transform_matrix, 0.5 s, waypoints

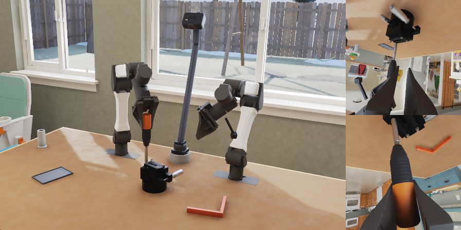R 322 -10 268, 45 50 -73, -74 67 0, 36. L 248 187 235, 36 -71 -60, 89 45 0, 17. Camera 1555 667 728, -87 -40 -28, -42 91 2
right matrix: -0.497 -0.739 0.455 0.322 -0.542 0.673 0.503 -0.010 -0.678 0.004 -0.735 0.268; gripper: 0.036
left matrix: -0.267 0.895 0.358 0.248 0.541 0.447 -0.713 0.187 -0.798 0.004 -0.603 0.235; gripper: 0.017

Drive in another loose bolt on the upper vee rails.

right matrix: -0.492 -0.740 0.458 0.321 -0.537 0.672 0.509 -0.012 -0.685 0.005 -0.728 0.266; gripper: 0.026
